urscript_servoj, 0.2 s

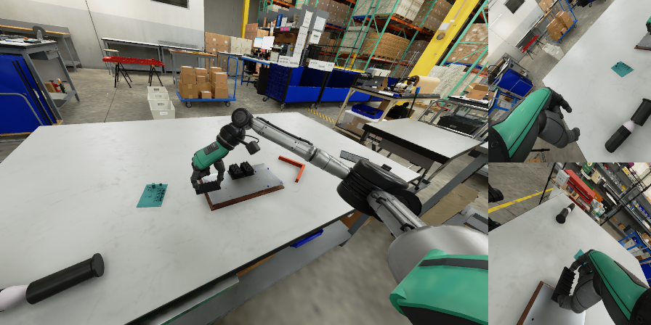R joints 84 49 -63 89 105 -77 -52, 555 -152 85, 1 -1 -100, 4 100 -1, 32, tips 15 14 124, 15 77 125, 7 45 63, -10 43 56, -22 41 51. L joints 104 79 -56 111 91 -86 17, 504 324 287, 0 0 -100, -96 27 0, 21, tips 15 -22 124, 15 -72 126, 6 -44 74, -10 -41 66, -22 -39 59. Torso joints 146. Base. Head -28 22. Camera 197 -44 439, 69 -44 -58, -46 -88 12
servoj([1.4652, 0.8531, -1.1026, 1.5608, 1.8265, -1.3417, -0.9125]) # right
rq_move(170) # right
set_thumb([0.015, 0.014, 0.124]) # right
set_index([0.015, 0.077, 0.125]) # right
set_middle([0.007, 0.045, 0.063]) # right
set_ring([-0.010, 0.043, 0.056]) # right
set_little([-0.022, 0.041, 0.051]) # right
servoj([1.8119, 1.3786, -0.9704, 1.9328, 1.5903, -1.4959, 0.2903]) # left
rq_move(200) # left
set_thumb([0.015, -0.022, 0.124]) # left
set_index([0.015, -0.072, 0.126]) # left
set_middle([0.006, -0.044, 0.074]) # left
set_ring([-0.010, -0.041, 0.066]) # left
set_little([-0.022, -0.039, 0.059]) # left
set_torso([0.146])
set_base([0.000, 0.000, 0.0000])
set_head([-0.4935, 0.3892])

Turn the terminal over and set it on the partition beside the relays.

servoj([1.4714, 0.8930, -1.0618, 1.4587, 1.8698, -1.4354, -1.0381]) # right
rq_move(209) # right
set_thumb([0.016, 0.032, 0.122]) # right
set_index([0.017, 0.059, 0.121]) # right
set_ring([-0.011, 0.044, 0.056]) # right
rq_move(201) # left
set_index([0.015, -0.071, 0.126]) # left
set_ring([-0.010, -0.040, 0.065]) # left
set_base([0.000, 0.000, -0.0003])
